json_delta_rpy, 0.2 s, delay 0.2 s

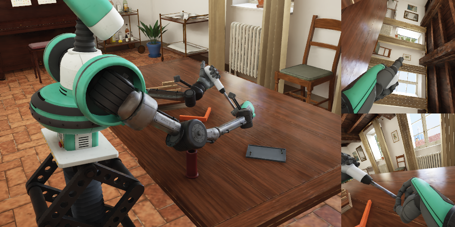R 693 20 82, 6 86 -51, 96 9 26, 0, tips 18 43 106, 20 51 106, 7 45 63, -10 43 56, -22 42 51. L 681 137 281, 67 -21 72, -58 -74 33, 0, tips 69 -94 79, 21 -34 76, 5 -28 65, -11 -27 61, -27 -31 67. Base. Camera -230 -1033 706, 44 79 -41, 86 -50 -4

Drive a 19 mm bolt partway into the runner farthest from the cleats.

{"right": {"thumb": {"thumb_x": -1.2, "thumb_y": -5.1, "thumb_z": 4.1}, "index": {"index_x": -1.3, "index_y": 4.9, "index_z": 4.1}, "middle": {"middle_x": 0.1, "middle_y": 0.2, "middle_z": 2.7}, "ring": {"ring_x": -0.1, "ring_y": -0.6, "ring_z": 2.7}, "little": {"little_x": 0.5, "little_y": -1.1, "little_z": 1.4}}, "left": {"position": {"x": -0.1, "y": 0.0, "z": -0.4}}}
